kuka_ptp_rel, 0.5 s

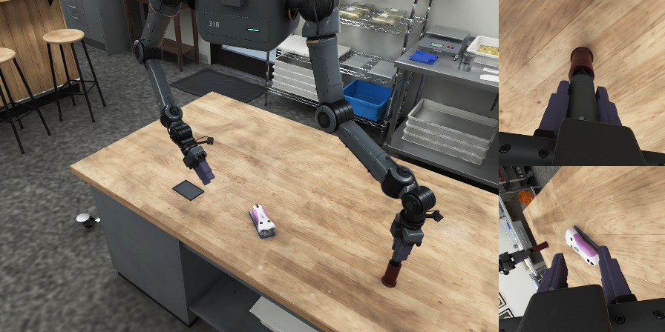R joints -19 37 -49 94 -8 2 93, 203 -61 143, 37 73 -58, -27 -51 -82, 40. L joints 9 14 56 61 -1 -78 -120, 294 645 146, 0 0 -100, -90 -44 0, 32. Torso joints 694. Base. Camera 1247 514 1077, -75 -29 -59, -38 93 2

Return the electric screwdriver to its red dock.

L: PTP_REL {A1 0.29, A2 0.46, A3 -0.15, A4 -2.10, A5 -0.10, A6 1.58, A7 0.15}
L: GRIP(55.8)
